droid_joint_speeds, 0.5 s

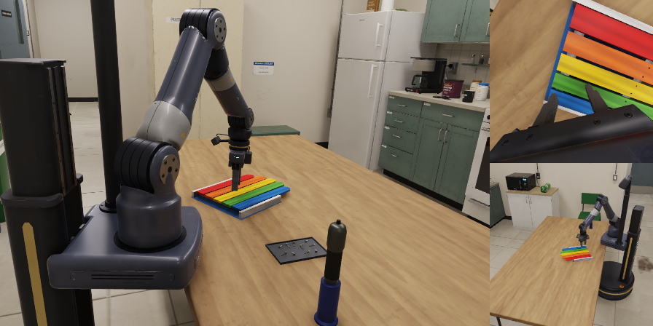R joints -61 42 92 1 50 -111, 267 378 83, -4 -5 -100, 14 99 -5, 55. Torso joints 472. Base. Camera 234 -770 522, 5 95 -30, 100 -4 4

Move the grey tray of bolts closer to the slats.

[0.52, -0.15, 0.30, -0.01, -0.12, 1.34, 0.32, 0.000, 0.000, 0.000, 0.000]
